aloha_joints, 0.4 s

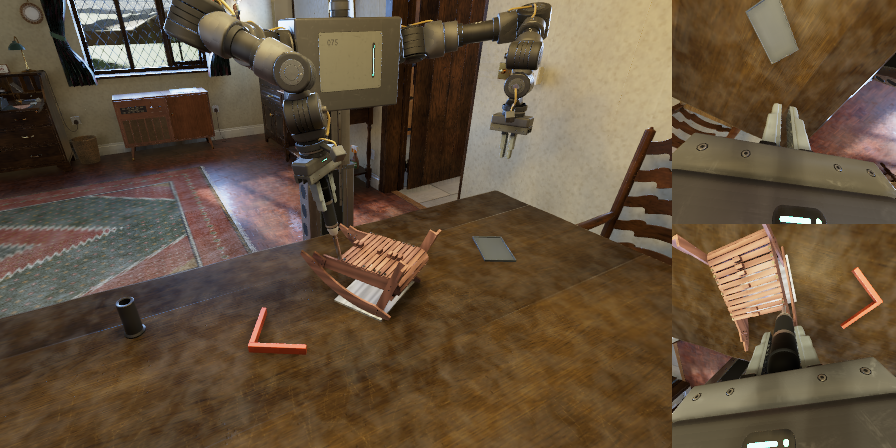R joints 108 37 -126 101 -52 13 -56, 541 -259 293, 3 20 -98, 50 -85 -16, 30. L joints 110 58 -125 119 -69 1 -99, 430 401 283, 0 0 -100, -92 -40 0, 9. Torso joints 865. Base. Camera 1287 -552 657, -81 34 -47, 40 92 -2
[1.919, 1.013, -2.178, 2.069, -1.211, 0.017, -1.723, 0.09, 1.884, 0.642, -2.195, 1.765, -0.909, 0.228, -0.971, 0.27, 0.865, 0.000, 0.000, 0.000]

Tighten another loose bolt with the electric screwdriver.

[1.921, 1.013, -2.178, 2.071, -1.212, 0.017, -1.721, 0.08, 1.786, 0.891, -2.137, 1.726, -0.772, 0.328, -1.203, 0.00, 0.864, 0.000, 0.000, 0.000]
